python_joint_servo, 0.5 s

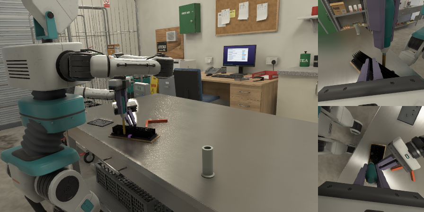R joints 83 33 -83 120 -93 96 -14, 359 -97 152, 0 0 -100, 98 18 0, 30. L joints 56 12 -74 64 -59 69 -89, 397 -122 67, -45 -77 -46, -86 50 0, 12. Torso joints 347. Base. Camera -490 -983 472, 77 59 -25, 59 -80 -6
right.servo_j([1.448, 0.578, -1.442, 2.088, -1.628, 1.673, -0.250])
right.gripper.move(0.030)
left.servo_j([0.970, 0.215, -1.295, 1.113, -1.038, 1.205, -1.553])
left.gripper.move(0.012)
torso.move(0.347)
base.move(0.000, 0.000, 0.000)

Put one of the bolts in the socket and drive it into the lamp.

right.servo_j([1.439, 0.576, -1.449, 2.084, -1.643, 1.666, -0.252])
right.gripper.move(0.000)
left.servo_j([0.970, 0.214, -1.295, 1.109, -1.038, 1.206, -1.555])
